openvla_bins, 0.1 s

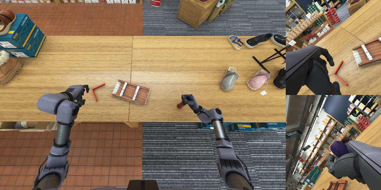R 257 24 728, -99 -12 -3, 10 -96 26, 0, tips 35 64 102, 21 39 66, 5 38 67, -11 34 62, -26 31 59. L -351 9 643, 0 36 93, 0 93 -36, 26, tips 15 -18 108, 23 -74 110, 5 -43 74, -11 -40 66, -27 -38 60. Base. Head 0 69. Camera 1645, 0 -36 -93

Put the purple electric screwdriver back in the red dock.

128 128 128 128 128 128 0 128 116 138 128 131 149 128 128 141 128 126 137 129 127 132 128 128 128 128 128 128 68 128 128 128 128 128 128 128 128 128 128 128 128 128 128 128 128 128 128 128 128
